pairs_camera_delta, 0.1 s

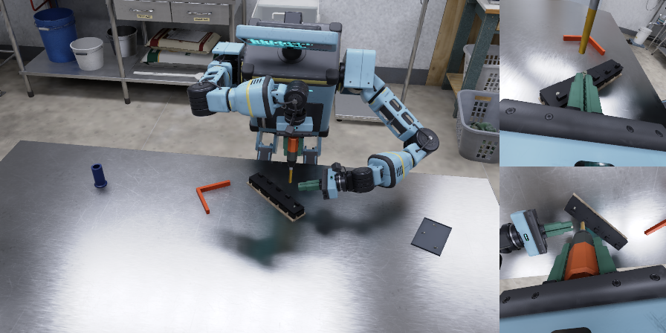R 140 -49 1502, -1 80 60, -100 -2 2, 33. L 182 70 1598, -95 12 27, 14 -61 78, 2. Base. Camera 1133, 0 -79 -61

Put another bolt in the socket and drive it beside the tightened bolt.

R: position x=+0 y=-1 z=-1 grip=-33 | L: position x=-23 y=-2 z=+3 rotation rx=+0.1 ry=-1.0 rz=+1.0 grip=-2 | base forward=+0 left=+0 turn_left=+0.0
